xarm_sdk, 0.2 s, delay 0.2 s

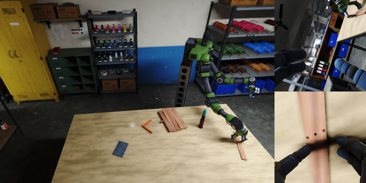R 531 -711 779, 8 0 -100, -98 -19 -8, 45, tips 0 -25 144, 12 37 147, -12 37 146. L 656 -160 968, 13 -99 10, -20 -12 -97, 45, tips 0 32 129, 12 -30 130, -12 -30 131. Base. Camera 105 -1952 2000, -35 74 -57, 91 42 -1
right.set_servo_cartesian([530.7, -710.7, 779.4, -175.2, -0.7, -79.1])
right.set_gripper_position(301)
right.move_thumb(0.0, -24.8, 143.8)
right.move_index(11.5, 36.5, 146.5)
right.move_middle(-11.5, 37.5, 146.2)
left.set_servo_cartesian([656.2, -159.7, 967.7, -84.2, -12.4, -173.7])
left.set_gripper_position(302)
left.move_thumb(0.0, 31.6, 129.2)
left.move_index(11.5, -30.3, 130.4)
left.move_middle(-11.5, -30.4, 130.7)
base.move(0.0, 0.0, 0.0)

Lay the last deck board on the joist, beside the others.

right.set_servo_cartesian([534.3, -706.1, 755.4, -174.2, 0.1, -79.2])
right.set_gripper_position(157)
right.move_thumb(0.0, -17.5, 138.5)
right.move_index(11.5, 21.7, 142.3)
right.move_middle(-11.5, 21.7, 141.7)
left.set_servo_cartesian([658.6, -161.1, 965.9, -84.4, -12.4, -173.7])
left.move_index(11.5, -30.4, 130.4)
left.move_middle(-11.5, -29.8, 130.7)
base.move(-0.1, 0.1, 0.1)
